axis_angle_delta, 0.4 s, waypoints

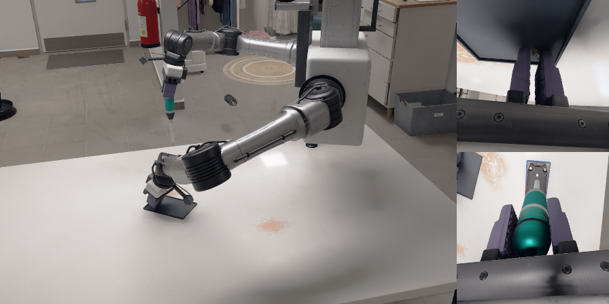R 553 -31 310, 24 10 -97, 36 -93 -1, 32. L 554 211 24, 41 -18 -89, 41 91 0, 10. Base. Camera 62 1579 948, 16 -87 -46, -99 -17 -2

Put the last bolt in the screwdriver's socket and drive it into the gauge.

right position: 0.0 0.0 0.1; rotation: 0.11 -0.19 -0.98 0.7; gripper: 0.0
left position: 1.0 -0.3 2.1; rotation: 0.45 0.89 0.00 6.8
base: 0.0 0.0 0.0
